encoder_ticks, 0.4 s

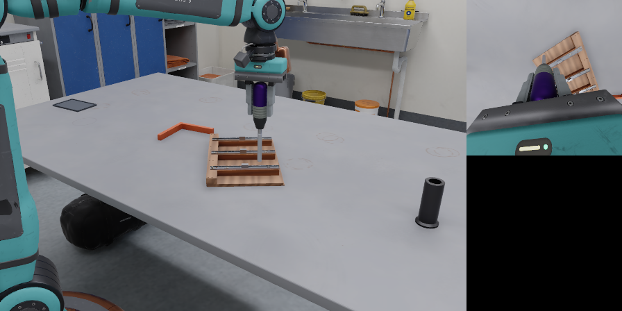R joints 6 -3 102 0 80 -44, 627 -60 203, 0 -1 -100, -62 78 -1, 35. Base. Camera 40 -858 526, 49 77 -41, 84 -54 -1
2115,2018,3211,2043,2959,1543,35,0,0,2048

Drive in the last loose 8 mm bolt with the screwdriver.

2011,1961,3284,2046,2946,1451,0,0,0,2048
